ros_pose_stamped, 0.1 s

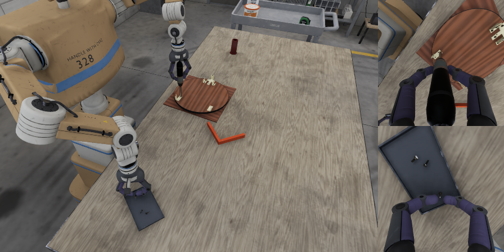R 421 -338 8, 6 -12 -99, -91 -41 -1, 9, tips 0 -13 130, 0 12 130. L 357 241 145, 4 -1 -100, 70 71 2, 23, tips 0 19 145, 0 -20 146. Base. Camera 762 -677 824, -25 65 -71, 93 37 1
right_pose: {position: {x: 0.4213, y: -0.3378, z: 0.0084}, orientation: {x: 0.838, y: -0.542, z: 0.057, w: 0.033}}
right_gripper: {position: 0.0086}
right_thumb: {thumb_x: 0.0000, thumb_y: -0.0132, thumb_z: 0.1302}
right_index: {index_x: 0.0000, index_y: 0.0120, index_z: 0.1303}
left_pose: {position: {x: 0.3572, y: 0.2405, z: 0.1454}, orientation: {x: 0.380, y: 0.925, z: 0.002, w: 0.023}}
left_gripper: {position: 0.0233}
left_thumb: {thumb_x: 0.0000, thumb_y: 0.0195, thumb_z: 0.1454}
left_index: {index_x: 0.0000, index_y: -0.0205, index_z: 0.1459}
base: {forward: 0.0000, left: 0.0000, turn_left: 0.000}

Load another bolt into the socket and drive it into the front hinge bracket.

right_pose: {position: {x: 0.4218, y: -0.3384, z: 0.0030}, orientation: {x: 0.835, y: -0.547, z: 0.058, w: 0.035}}
right_gripper: {position: 0.0088}
right_index: {index_x: 0.0000, index_y: 0.0130, index_z: 0.1305}
left_pose: {position: {x: 0.3558, y: 0.2410, z: 0.1375}, orientation: {x: 0.380, y: 0.925, z: 0.001, w: 0.022}}
left_gripper: {position: 0.0083}
left_thumb: {thumb_x: 0.0000, thumb_y: -0.0043, thumb_z: 0.1346}
left_index: {index_x: 0.0000, index_y: 0.0152, index_z: 0.1275}
